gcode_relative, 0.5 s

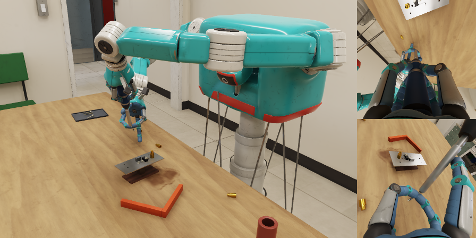R 429 -158 857, 49 71 -50, 73 -65 -20, 0, tips 0 -4 111, 84 0 117, 0 5 111, -85 0 117. L 481 -94 1003, -28 -41 -87, 75 47 -47, 23, tips 0 17 122, 19 0 122, 0 -19 122, -18 0 123. Base. Camera 860 783 1315, -51 -77 -38, -83 55 1

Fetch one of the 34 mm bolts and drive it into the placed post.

T2 G91 G1 X-1.2 Y1.0 Z-1.8 A2.2 B3.6 C6.5 S8.2
